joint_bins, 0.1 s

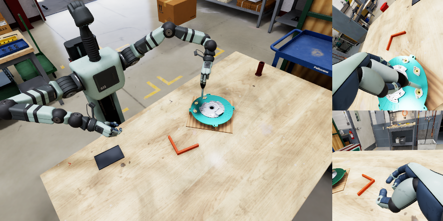R joints 143 69 37 131 15 4 -6, 466 -126 223, 5 83 -55, 100 -6 -1, 8, tips 15 25 90, 15 54 91, 6 36 62, -9 34 55. L joints 141 40 -31 63 -68 -56 -43, 484 451 198, -1 -4 -100, -57 82 -3, 27, tips 12 -19 104, 20 -59 105, 4 -59 105, -9 -36 47. Torso joints 627. Base. Camera 1124 -329 983, -56 41 -72, 65 75 -7

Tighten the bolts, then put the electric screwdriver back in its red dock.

128 128 128 128 128 128 128 25 128 128 128 128 128 128 128 128 128 128 128 128 127 128 128 128 128 128 128 38 128 127 127 128 129 127 128 128 128 128 128 128 128 128 128 128
